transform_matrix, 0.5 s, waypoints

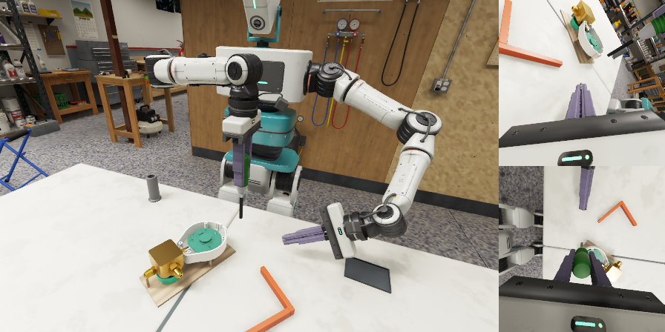R 449 89 241, -1 1 -100, 100 2 -1, 33. L 430 228 63, 1 -84 -54, -45 -49 75, 2. Base. Camera 933 280 540, -84 -30 -45, -36 93 4
right matrix: -0.018 1.000 -0.007 0.449 1.000 0.018 0.009 0.089 0.009 -0.007 -1.000 0.241; gripper: 0.033
left matrix: 0.891 -0.454 0.013 0.430 -0.236 -0.488 -0.840 0.228 0.388 0.745 -0.542 0.063; gripper: 0.002
base: 0.000 0.000 0.000

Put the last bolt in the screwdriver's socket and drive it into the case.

right matrix: -0.020 1.000 -0.005 0.449 1.000 0.020 0.008 0.089 0.008 -0.005 -1.000 0.242; gripper: 0.000
left matrix: 0.278 -0.960 0.017 0.441 -0.238 -0.086 -0.967 0.168 0.931 0.265 -0.252 0.075; gripper: 0.000
base: 0.000 0.000 -0.001
